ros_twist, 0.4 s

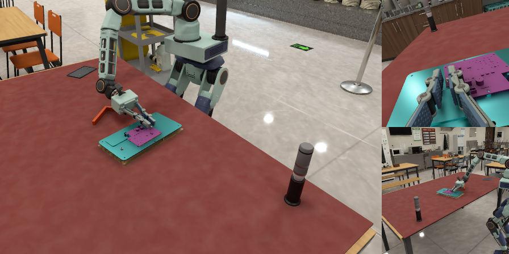R 568 266 49, 3 97 -23, 100 -4 0, 12. Base. Camera 1185 1017 671, -63 -54 -56, -65 76 -1

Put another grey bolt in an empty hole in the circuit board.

twist: {linear: {x: -0.001, y: 0.001, z: 0.051}, angular: {x: 0.00, y: 0.00, z: 0.00}}
gripper: {position: 0.012}
cmd_vel: {linear: {x: 0.000, y: 0.000}, angular: {z: 0.000}}
